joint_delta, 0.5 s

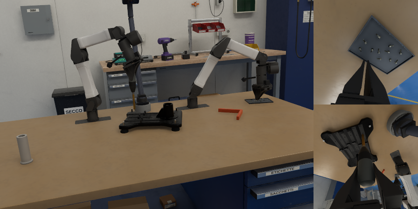R joints 66 -11 88 80 90 0, 160 -73 995, 15 35 -92, -92 40 0, 37. L joints -73 31 85 62 85 -61, 155 681 792, 10 2 -99, -20 98 0, 7. Camera 1686 -300 1251, -94 22 -26, 24 97 -6

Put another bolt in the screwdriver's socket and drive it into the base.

R500500500500500500490 L476505503495509473500
